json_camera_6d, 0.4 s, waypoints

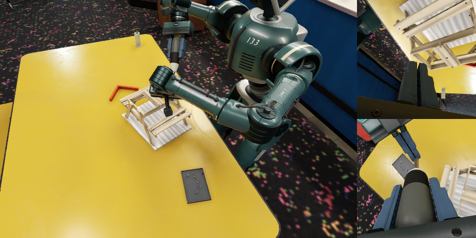R -11 -245 912, -11 99 0, -91 -10 39, 36. L -31 -81 902, 8 17 98, -99 -10 10, 2. Base. Camera 885, 0 -71 -70
{"right": {"position": [-0.011, -0.245, 0.912], "rotation": [-0.391, -0.043, -0.919, -0.914, -0.102, 0.393], "gripper": 0.036}, "left": {"position": [-0.031, -0.081, 0.902], "rotation": [-0.120, 0.979, -0.163, -0.989, -0.105, 0.101], "gripper": 0.002}, "base": [0.000, 0.000, 0.000]}

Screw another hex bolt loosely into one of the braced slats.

{"right": {"position": [-0.011, -0.245, 0.911], "rotation": [-0.753, -0.084, -0.653, -0.649, -0.070, 0.758], "gripper": 0.000}, "left": {"position": [-0.027, -0.081, 0.902], "rotation": [-0.119, 0.978, -0.171, -0.989, -0.103, 0.102], "gripper": 0.000}, "base": [0.000, 0.000, 0.000]}
